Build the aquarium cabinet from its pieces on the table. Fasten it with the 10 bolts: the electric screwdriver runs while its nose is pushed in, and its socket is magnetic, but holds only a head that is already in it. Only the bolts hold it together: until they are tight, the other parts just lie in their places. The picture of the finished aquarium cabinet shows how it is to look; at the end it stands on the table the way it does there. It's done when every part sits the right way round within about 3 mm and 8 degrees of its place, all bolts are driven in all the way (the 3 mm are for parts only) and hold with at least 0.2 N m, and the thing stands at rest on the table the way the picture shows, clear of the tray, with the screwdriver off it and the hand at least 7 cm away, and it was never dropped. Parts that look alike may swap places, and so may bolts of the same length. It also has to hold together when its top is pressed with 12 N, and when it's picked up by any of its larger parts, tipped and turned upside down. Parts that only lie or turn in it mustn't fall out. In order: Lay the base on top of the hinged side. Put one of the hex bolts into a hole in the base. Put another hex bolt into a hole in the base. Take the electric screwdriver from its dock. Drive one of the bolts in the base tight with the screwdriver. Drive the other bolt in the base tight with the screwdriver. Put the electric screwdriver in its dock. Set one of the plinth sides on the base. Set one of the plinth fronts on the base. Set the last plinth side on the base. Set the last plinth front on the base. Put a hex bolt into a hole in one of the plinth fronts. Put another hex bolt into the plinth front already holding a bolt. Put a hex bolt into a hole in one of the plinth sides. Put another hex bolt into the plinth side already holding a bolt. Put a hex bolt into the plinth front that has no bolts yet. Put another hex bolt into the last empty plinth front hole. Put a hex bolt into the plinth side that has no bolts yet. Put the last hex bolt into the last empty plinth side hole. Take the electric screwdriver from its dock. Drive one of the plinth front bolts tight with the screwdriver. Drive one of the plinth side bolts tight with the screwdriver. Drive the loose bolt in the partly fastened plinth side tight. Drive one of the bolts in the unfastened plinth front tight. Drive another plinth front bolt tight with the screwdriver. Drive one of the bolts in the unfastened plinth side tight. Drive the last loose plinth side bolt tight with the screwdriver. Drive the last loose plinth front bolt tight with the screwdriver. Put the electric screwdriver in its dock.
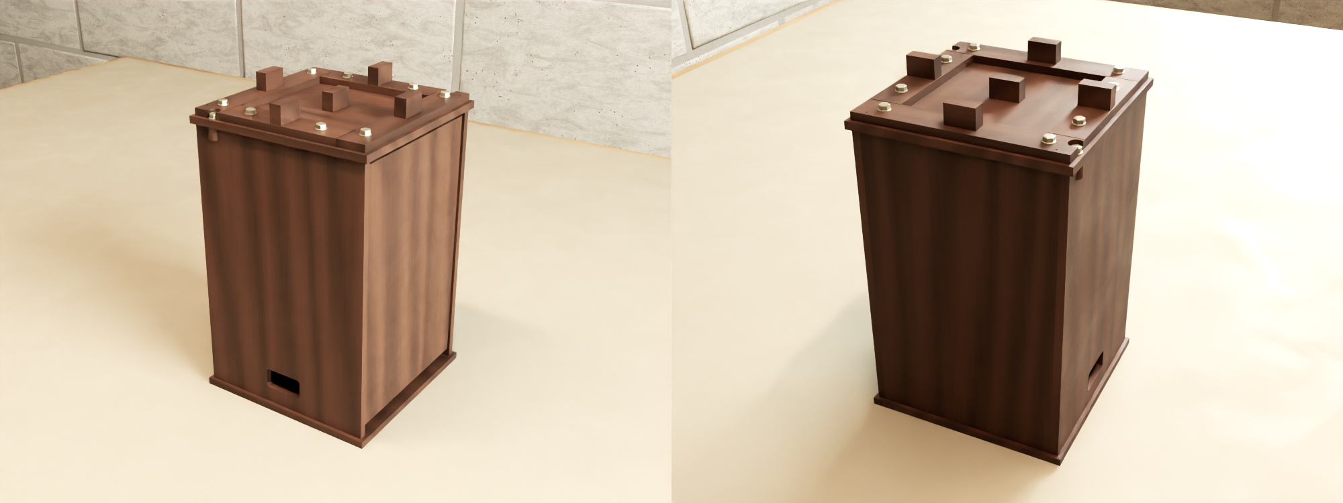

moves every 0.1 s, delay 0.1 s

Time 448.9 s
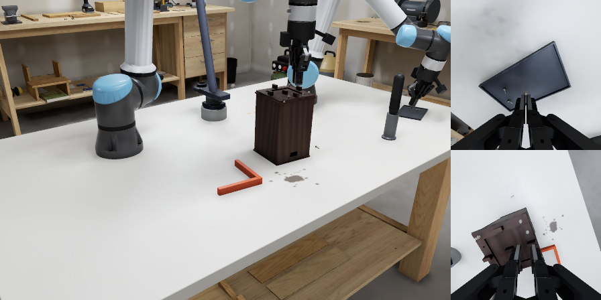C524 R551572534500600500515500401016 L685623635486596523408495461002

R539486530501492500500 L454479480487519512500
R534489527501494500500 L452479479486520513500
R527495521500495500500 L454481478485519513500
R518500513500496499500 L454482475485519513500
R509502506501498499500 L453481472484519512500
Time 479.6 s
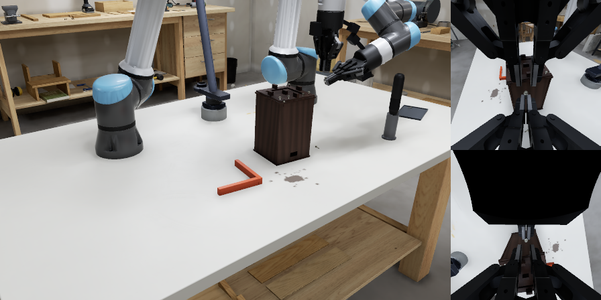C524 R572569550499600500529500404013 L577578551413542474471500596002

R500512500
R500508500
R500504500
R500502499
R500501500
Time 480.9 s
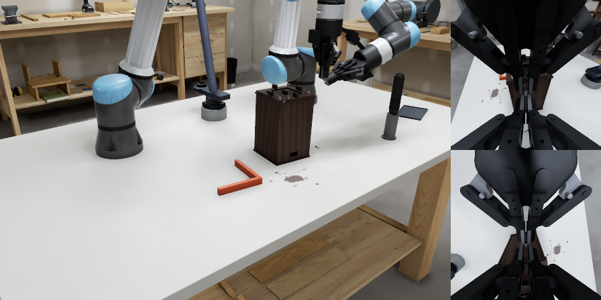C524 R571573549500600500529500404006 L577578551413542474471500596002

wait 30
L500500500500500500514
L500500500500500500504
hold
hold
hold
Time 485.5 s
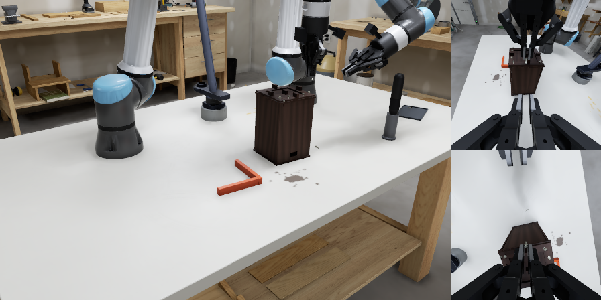C524 R559571548500600500526500404006 L595574562418551472462488592010

R450497494500503500500 L539505535518487492500
R450503494500503501500 L540509536519485492500
R454508494500503501500 L539512535518484492500
R461513494 L540514536518483492500
R471515495499502501500 L539516535517483492500
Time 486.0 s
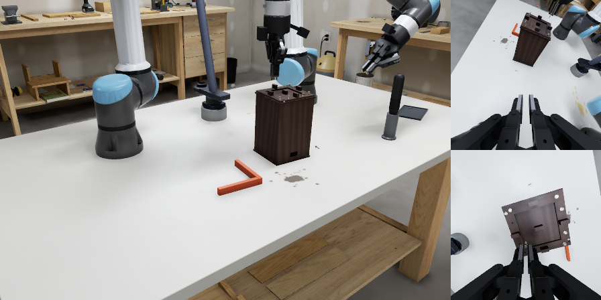C524 R532571545501600501521501402006 L617577581434570471437469571010

R483515496 L539517532517482492500
R492512498 L539517532517481491500
R498508499 L540519534516480491500
R500504499 L539520535515479491500
L538522536515478491500
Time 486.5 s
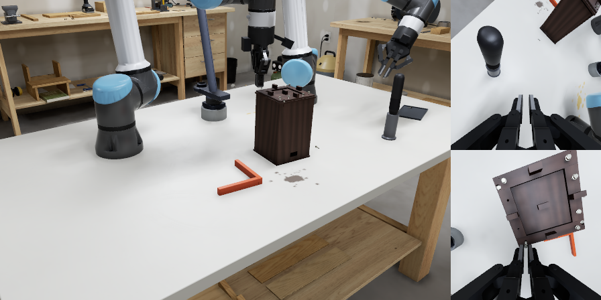C524 R523578544500600500519500402006 L638586599454585475413464535010

L538522535515477491500
L538521533514477491500
L538521533514476491500
L539522534514475490500
L539522534513475490500
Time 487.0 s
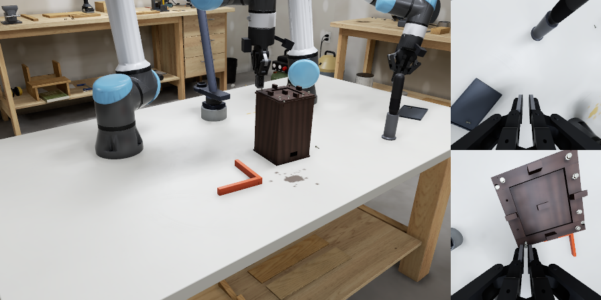C524 R523578544500600500519500402006 L659597617477596484404474486010

L540521535512474490500
L538520535512474489500
L537520534512474489500
L535520533511474489500
L528520527508478490500
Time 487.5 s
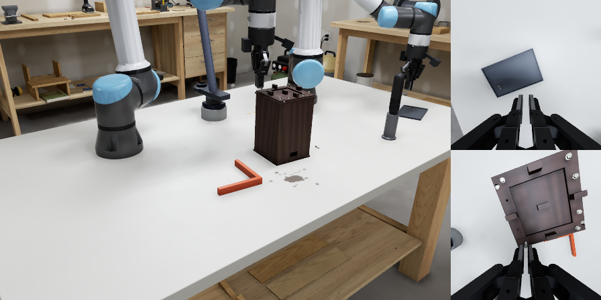C524 R523578544500600500519500402006 L680608636498600499420498440010

L520518520506484492500
L512514512504491495500
L506509505502496498500
L502504502
hold
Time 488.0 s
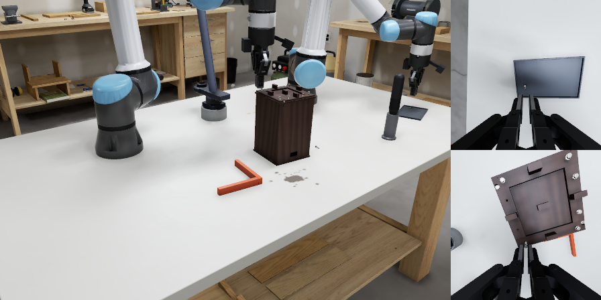C524 R523578544500600500519500402006 L690616645507599509438511422010

L500500500501500499500
hold
hold
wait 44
L500501500
R500501500 L499507502500499500500
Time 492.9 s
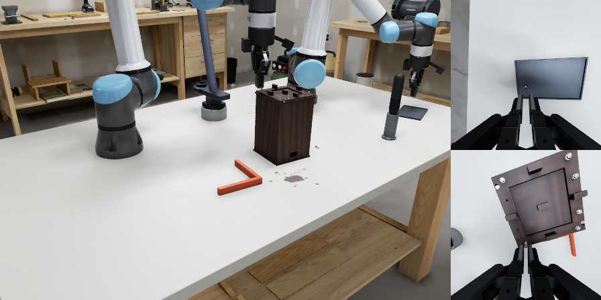C524 R523578544500600500519500402006 L690617645508599510438513422010

R499501500 L498515504
R499502501 L498523506500498500500
L498527507499497500500
R500502501 L498522505
R501501501 L500513501
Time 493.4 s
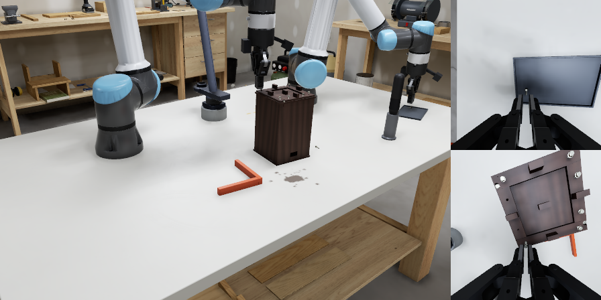C524 R523579544500600500519500402006 L689626648507599510441512420010

R501500500 L500506500
L500504500
R501500500
L500501499501500500497
R500501500
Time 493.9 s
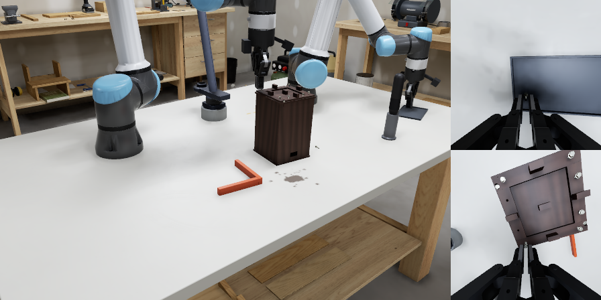C524 R523579544500600500519500402006 L689630648507599509441512420010

L500500500500500500500
hold
hold
hold
hold
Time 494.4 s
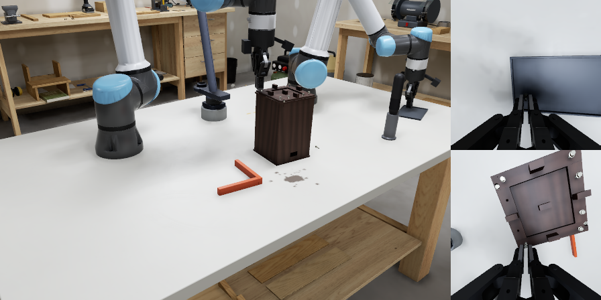C524 R523579544500600500519500402006 L689630648507599510441512420006

hold
hold
hold
hold
hold
hold
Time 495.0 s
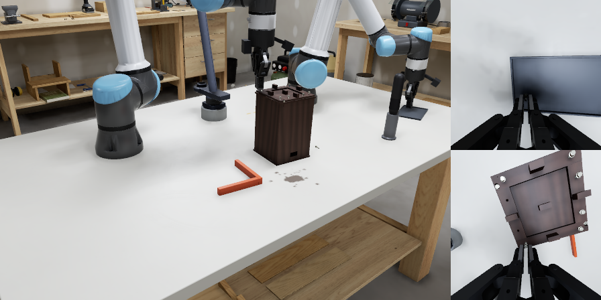C524 R523579544500600500519500402006 L689630648507599510441512420006

hold
hold
hold
hold
hold
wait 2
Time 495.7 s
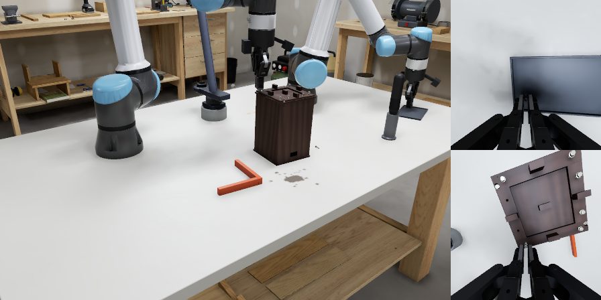C524 R523579544500600500519500402006 L689630648507599510441512420006

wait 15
R500501500 L500500499
R500502500 L501499497
R500503500 L501499495
R500503500500500500505 L501500495
L501501497
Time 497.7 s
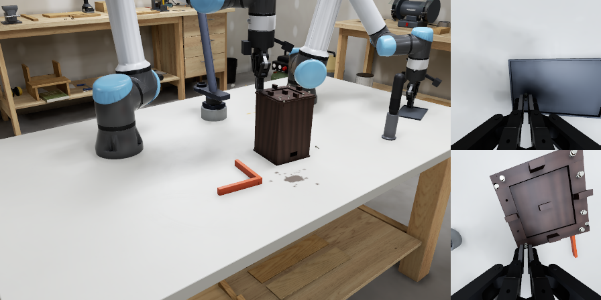C524 R523580544500600500519500402006 L689630646507599510441512420006

hold
hold
hold
R500498500
R500496500
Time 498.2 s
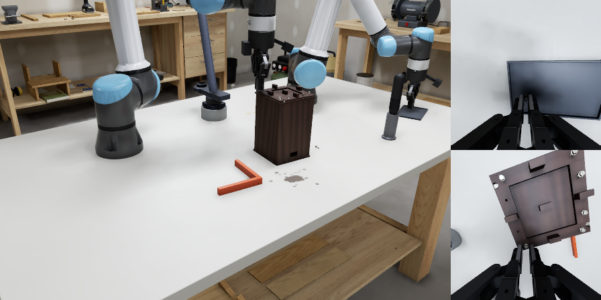C524 R523580544500600500519500402011 L689630646507599510441512420006

R500493500
R500491500
R501491500
R500492500
R500494500
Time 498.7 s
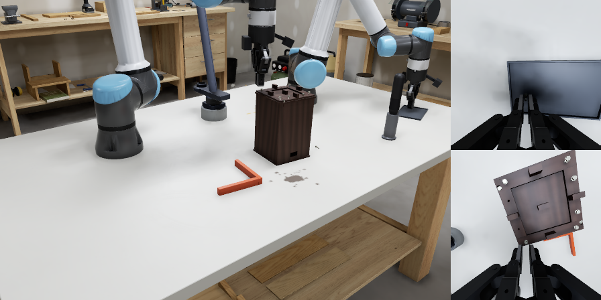C524 R523576544500600500519500402011 L689630646507599510441512420006

hold
hold
hold
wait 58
L500500499500500500506
hold
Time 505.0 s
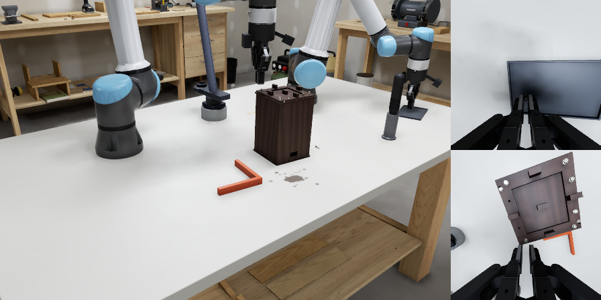C524 R523575544500600500519500402011 L689630646507599510441512420006

hold
hold
hold
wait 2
L500497500500500501500
L502492499500500503500
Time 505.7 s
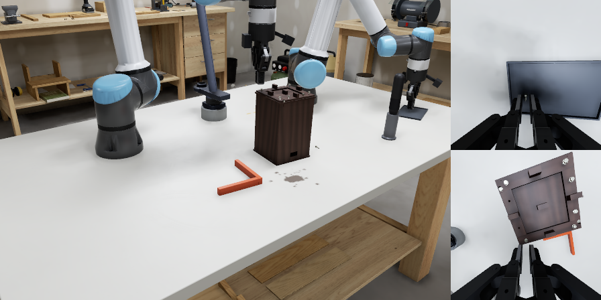C524 R523575544500600500519500402011 L689630646507599510441512420012

L505484498501500507500
L507479497503499512497
L507477495503499516500
L506480495503499516500
L505485497502499512500
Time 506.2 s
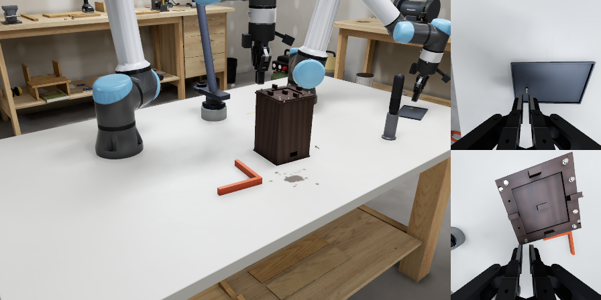C524 R523575544500600500519500402011 L692620644488598514440504420008

L504491498501500507500
hold
hold
L500500500500500501500
hold
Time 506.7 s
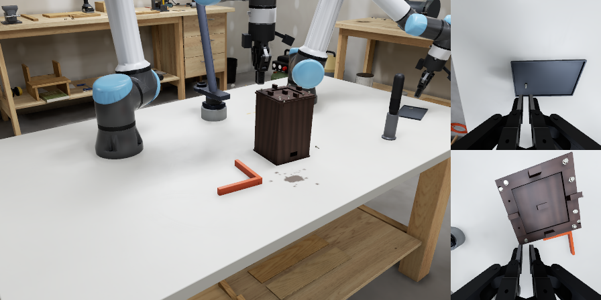C524 R523575544500600500519500402011 L693617643480597515440500420008

hold
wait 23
L497506502
L494513505500501500500
L490521507500502500500
L488526508500503500500
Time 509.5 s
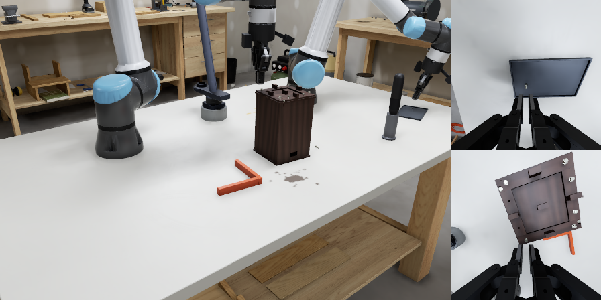C524 R523575544500600500519500402011 L692621645479597515439500420008

L490523506
L496513502
L500507500500501499500
L500505500
L501503500
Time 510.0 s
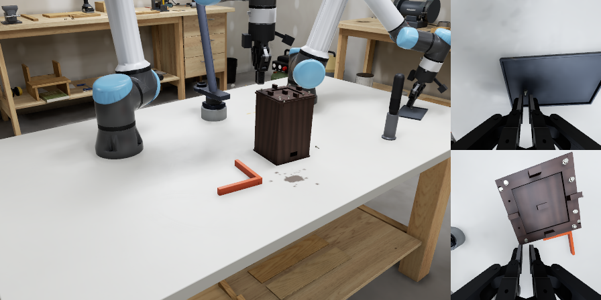C524 R523575544500600500519500402011 L689630646480597516437500422008

L501501500500500500491
L500501500501500501500
L500498500
L500501500501500501500
L500502500501500501500
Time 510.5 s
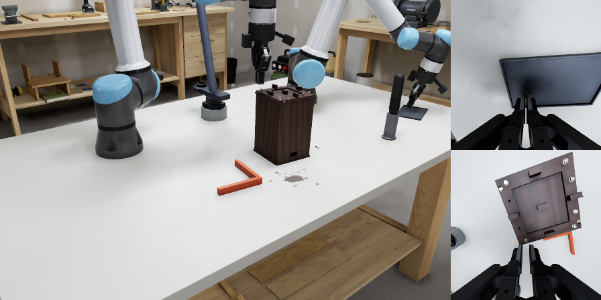C524 R523575544500600500519500402011 L689629646479596517437500422002

hold
L500501500
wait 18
R503500500 L500499500
R507498501 L500495500
R517496502500499500500 L498489498499501501500
